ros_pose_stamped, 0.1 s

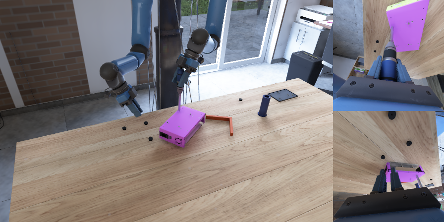R 436 -373 894, 25 43 -87, -87 50 0, 16. L 408 -168 993, 10 -49 -86, 98 19 0, 38. Base. Camera 1356 -606 1547, -77 31 -56, 37 93 0
right_pose: {position: {x: 0.4360, y: -0.3726, z: 0.8944}, orientation: {x: -0.483, y: 0.836, z: 0.130, w: 0.224}}
right_gripper: {position: 0.0162}
left_pose: {position: {x: 0.4079, y: -0.1678, z: 0.9930}, orientation: {x: 0.613, y: 0.746, z: -0.164, w: 0.202}}
left_gripper: {position: 0.0379}
base: {forward: 0.0000, left: 0.0000, turn_left: 0.000}

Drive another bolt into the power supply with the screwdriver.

right_pose: {position: {x: 0.4359, y: -0.3725, z: 0.8946}, orientation: {x: -0.483, y: 0.836, z: 0.130, w: 0.224}}
left_pose: {position: {x: 0.4083, y: -0.1665, z: 0.9895}, orientation: {x: 0.613, y: 0.746, z: -0.164, w: 0.202}}
left_gripper: {position: 0.0000}
